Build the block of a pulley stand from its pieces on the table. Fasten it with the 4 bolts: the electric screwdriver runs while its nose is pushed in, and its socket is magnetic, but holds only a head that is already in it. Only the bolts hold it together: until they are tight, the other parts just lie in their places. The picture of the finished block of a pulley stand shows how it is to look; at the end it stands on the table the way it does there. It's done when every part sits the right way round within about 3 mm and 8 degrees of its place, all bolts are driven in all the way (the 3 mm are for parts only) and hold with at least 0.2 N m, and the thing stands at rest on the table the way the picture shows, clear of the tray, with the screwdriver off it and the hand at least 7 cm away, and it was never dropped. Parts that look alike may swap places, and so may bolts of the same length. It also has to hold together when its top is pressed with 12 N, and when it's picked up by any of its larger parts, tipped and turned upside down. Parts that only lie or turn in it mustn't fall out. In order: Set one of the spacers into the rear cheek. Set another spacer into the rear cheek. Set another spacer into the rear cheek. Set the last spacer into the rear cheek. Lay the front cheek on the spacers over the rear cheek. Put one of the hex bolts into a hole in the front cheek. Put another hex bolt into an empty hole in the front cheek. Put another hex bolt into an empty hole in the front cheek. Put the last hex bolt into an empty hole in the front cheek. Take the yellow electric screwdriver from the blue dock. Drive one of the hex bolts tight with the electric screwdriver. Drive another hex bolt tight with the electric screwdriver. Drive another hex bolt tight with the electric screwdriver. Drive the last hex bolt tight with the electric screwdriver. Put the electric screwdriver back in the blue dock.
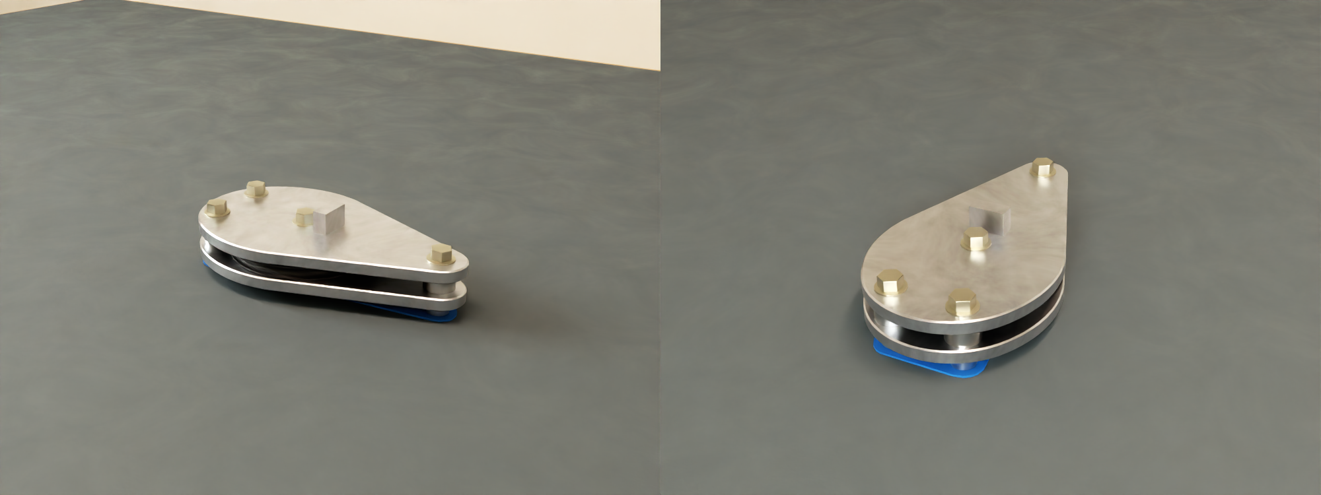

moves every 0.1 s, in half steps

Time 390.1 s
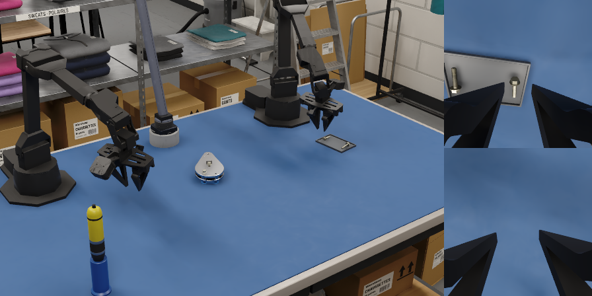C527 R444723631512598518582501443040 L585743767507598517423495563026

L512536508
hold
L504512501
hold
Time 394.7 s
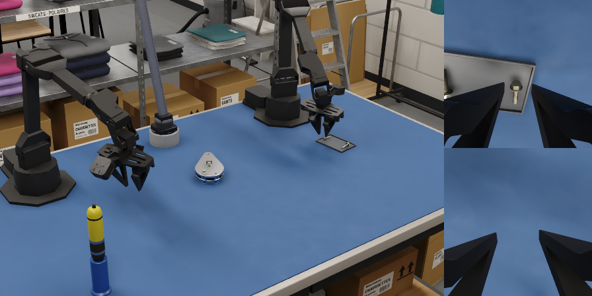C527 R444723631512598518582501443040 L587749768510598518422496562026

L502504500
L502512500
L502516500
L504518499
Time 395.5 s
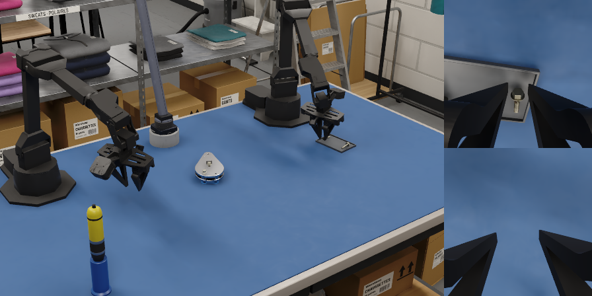C527 R444723631512598518582501443040 L587752768510598518421497562019

L500510500
hold
hold
hold
hold
hold
hold
hold
hold
hold
L500502500
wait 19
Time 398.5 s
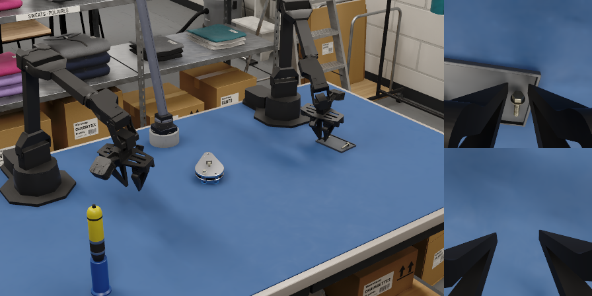C527 R444723631512598518582501443040 L587753768510598518422497562019

L500502500500500500481
hold
hold
hold
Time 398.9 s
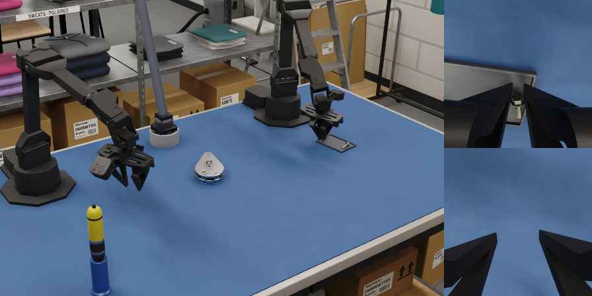C527 R444723631512598518582501443040 L587753768509598519421495562011

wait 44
L505498495
L505482493495500497500
L501460487493502497500
L492430481490504502500
L481402471488508509500
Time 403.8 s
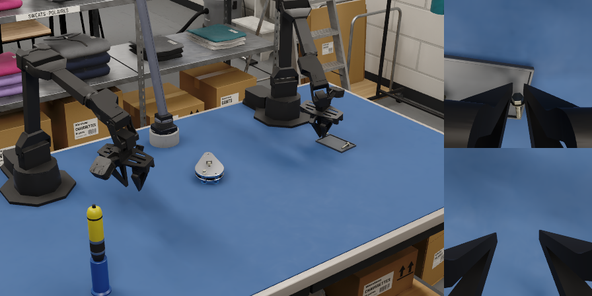C527 R444723631512598518582501443040 L586751768509598519422495562010

L459394454485510518500
L435400439485514526500
L415418423485516532500
L401434414485518536500
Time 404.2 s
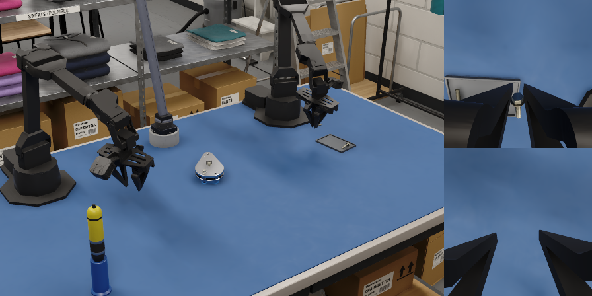C527 R444723631512598518582501443040 L576737760495599513428487568010

L396450409484518540500
L394466409485518542500
L398474412483518543500
L401476415479518542500
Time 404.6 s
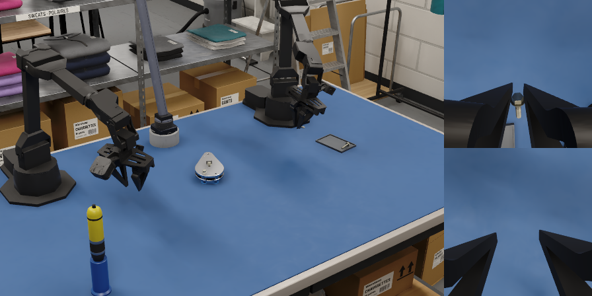C527 R444723631512598518582501443040 L562732748476597508437479575010

L404476417476516540500
L408476416474516539500
L412476417472514539500
L415476421472514539500
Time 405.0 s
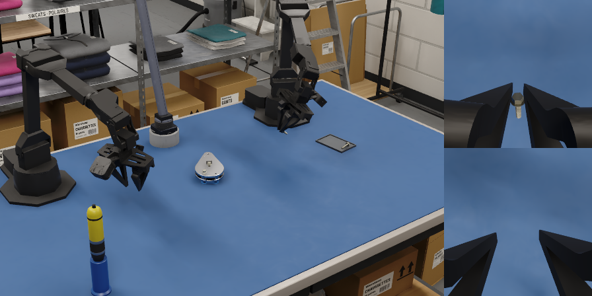C527 R444723631512598518582501443040 L546729735454589499451476584010

L417476422469512538500
L417478422469510538500
L419478422467510538500
L421478421467510536500
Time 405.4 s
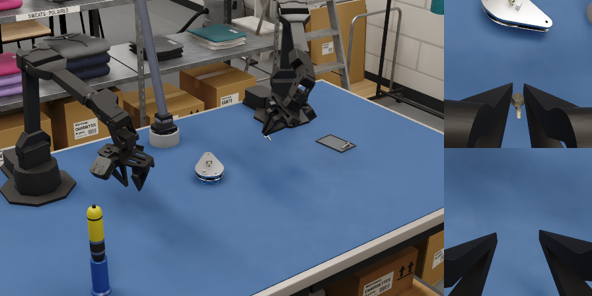C527 R444723631512598518582501443040 L534727725437577490462480590010

L421478421467508536500
L419478422467506536500
L417478420465504535500
L412478417465502535500
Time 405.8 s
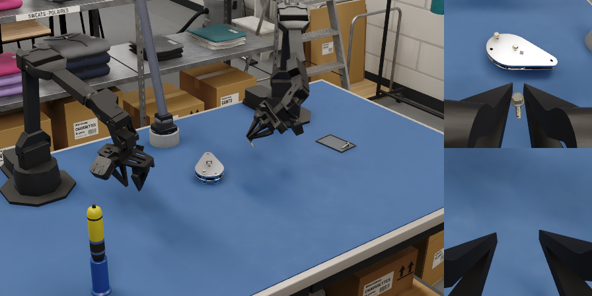C527 R444723631512598518582501443040 L521725714423561481469490594010

L409480414465502535500
L405484413465500535500
L407494414466498532500
L411504415467496528500
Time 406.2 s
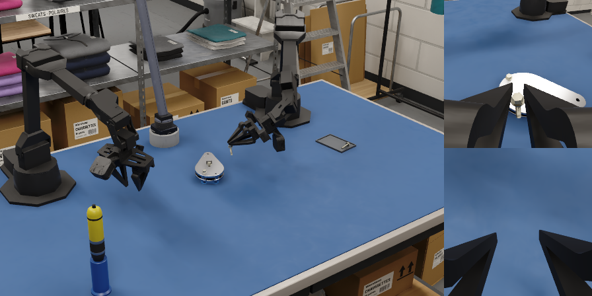C527 R444723631512598518582501443040 L507725701414543472470502595010

L429520430474496522500
L449530448481496516500
L470530466
L485522477
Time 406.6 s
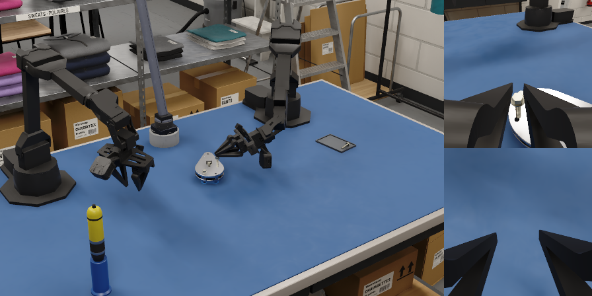C527 R444723631512598518582501443040 L500730695411534468469507595010

L492510483495498503500
L495498489
hold
hold
hold
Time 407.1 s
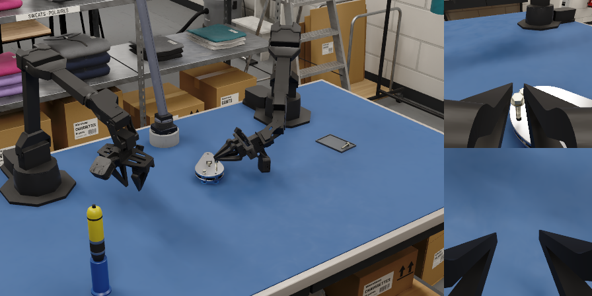C527 R444723631512598518582501443040 L499733694411533468468508595010

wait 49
L499490494497500503500
L498494492499500504500
L498496492
L500494492499500506500
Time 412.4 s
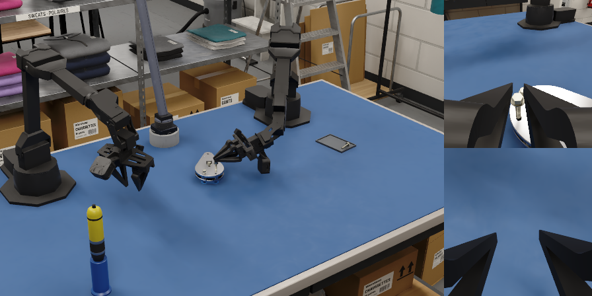C527 R444723631512598518582501443040 L499734693411532468468507595010

L500492492
L500492492
hold
L500490492
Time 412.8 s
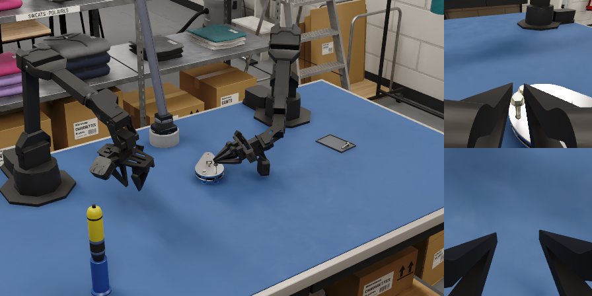C527 R444723631512598518582501443040 L499735693411532468468506595010

hold
L500490492
L498488492496500501500
L498488490
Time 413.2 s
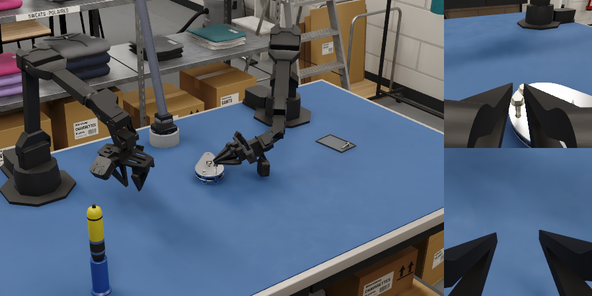C527 R444723631512598518582501443040 L499736693411532468468506595010

L496488491
L496492491
L495494495498498500500
L495494497
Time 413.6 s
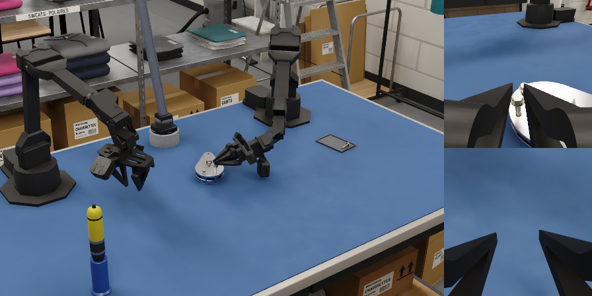C527 R444723631512598518582501443040 L499736693411532468468505595010

L498492498
L500492498
hold
L500490498498500502500
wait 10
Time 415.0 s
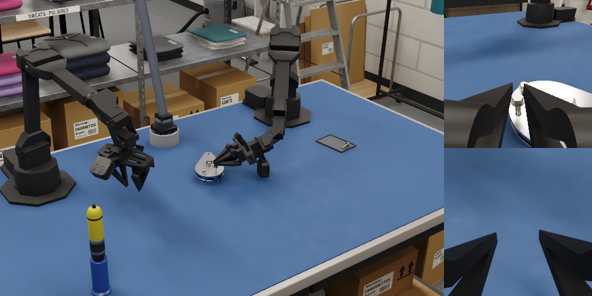C527 R444723631512598518582501443040 L499737693411532468468506595010

hold
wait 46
L502494498
L502500498
L502506498
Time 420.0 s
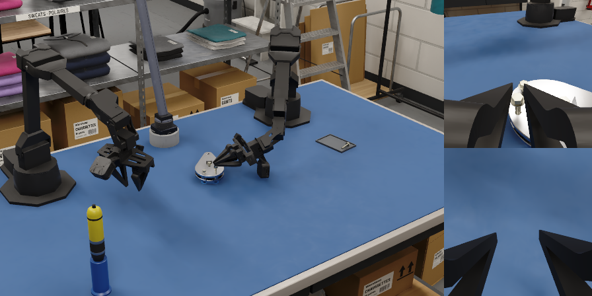C527 R444723631512598518582501443040 L499737693411532468468505595010

L501508496
L502508498
L502506498
L502502498
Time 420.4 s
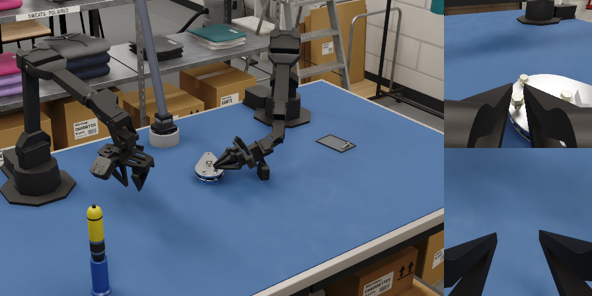C527 R444723631512598518582501443040 L499740693411532468468506595010

L501500496
hold
hold
L500494498
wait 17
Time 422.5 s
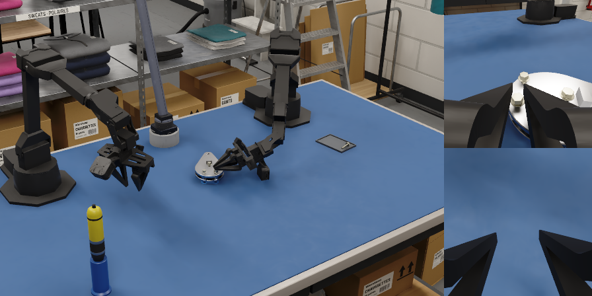C527 R444723631512598518582501443040 L499741693411532468468505595010

hold
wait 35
L500494498498500500515
L500494498498500500509
hold
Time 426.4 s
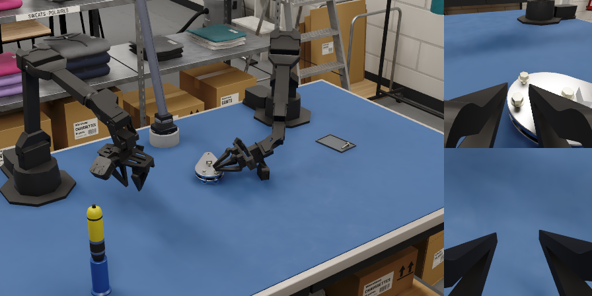C527 R444723631512598518582501443040 L499741693411531468468505595019

hold
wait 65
L499486496496500501500
L501460496492500502500
L501432496490500502500
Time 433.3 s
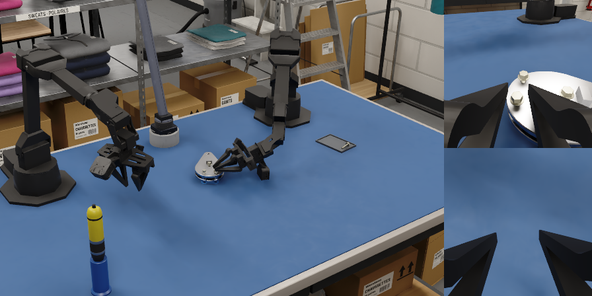C527 R444723631512598518582501443040 L499741693411532468468505595019

L503412495495496503500
L508394498503494503500
L529392510515488505500
L555404525530482504500
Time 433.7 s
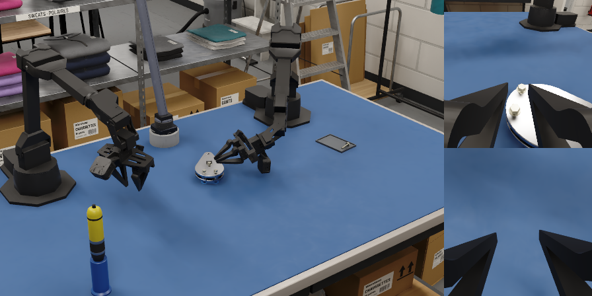C527 R444723631512598518582501443040 L501733694411533468465495593019

L583422541544472505500
L602442553554466504500
L611456557561460505500
L611466557563456506500
